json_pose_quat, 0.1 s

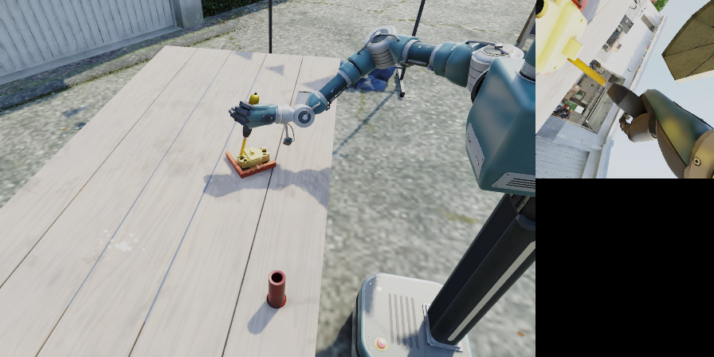R 725 -235 940, 93 -36 6, 35 93 12, 0, tips 12 46 122, 17 53 124, 6 40 73, -10 40 71, -24 38 69. Base. Camera 422 677 1538, 15 -71 -69, -98 -20 -1
{"arm": {"position": [0.725, -0.235, 0.940], "rotation": [0.724, 0.164, 0.664, -0.090], "gripper": 0.000, "thumb": [0.012, 0.046, 0.122], "index": [0.017, 0.053, 0.124], "middle": [0.006, 0.040, 0.073], "ring": [-0.010, 0.040, 0.071], "little": [-0.024, 0.038, 0.069]}, "base": [0.000, 0.000, 0.000]}

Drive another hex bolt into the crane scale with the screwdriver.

{"arm": {"position": [0.719, -0.238, 0.925], "rotation": [0.739, 0.158, 0.649, -0.087], "thumb": [0.019, 0.073, 0.107], "index": [0.023, 0.025, 0.108], "middle": [0.006, 0.040, 0.070], "ring": [-0.010, 0.040, 0.067], "little": [-0.021, 0.039, 0.060]}}
